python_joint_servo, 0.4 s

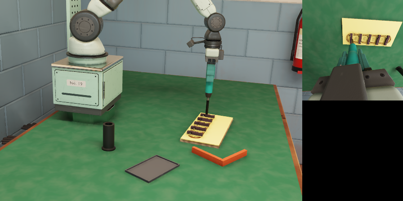R joints -15 39 1 103 -1 38 9, 472 101 187, 0 0 -100, 12 -99 0, 34. Camera 577 -1385 552, -21 93 -31, 97 24 4
arm.servo_j([-0.261, 0.679, 0.012, 1.792, -0.012, 0.667, 0.165])
arm.gripper.move(0.034)

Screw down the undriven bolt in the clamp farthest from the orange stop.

arm.servo_j([-0.262, 0.660, 0.013, 1.827, -0.012, 0.651, 0.166])
arm.gripper.move(0.000)
